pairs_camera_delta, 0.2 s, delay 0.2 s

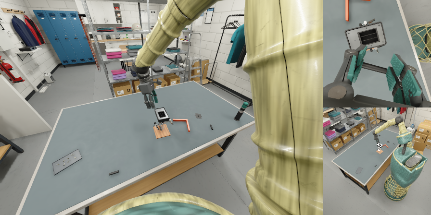R -57 -28 674, 21 80 56, -25 60 -76, 52. Base. Head -9 38. Camera 711, 0 -79 -62

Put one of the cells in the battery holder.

position x=+0 y=-7 z=+9 rotation rx=-1.3 ry=+20.3 rz=+13.2 grip=-3 | base forward=+0 left=+0 turn_left=+0.0
